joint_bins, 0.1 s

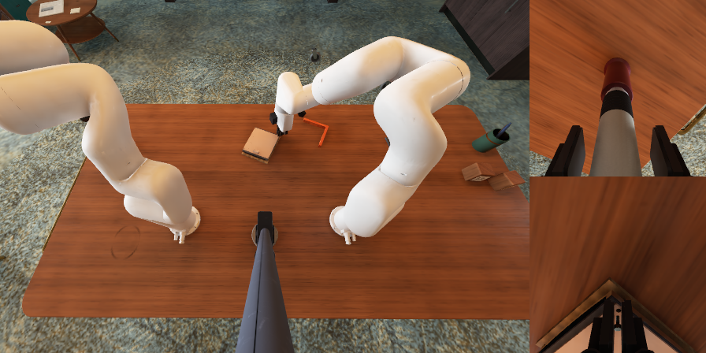R joints 37 16 -5 126 4 38 97, 468 -72 70, 0 3 -100, -93 -37 -1, 5. L joints 12 17 -60 110 17 62 -22, 437 674 197, 0 0 -100, -53 85 0, 52. Camera -100 0 786, 42 0 -91, 0 -100 0

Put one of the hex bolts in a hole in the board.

128 128 128 128 128 128 128 0 128 128 128 128 128 128 128 146
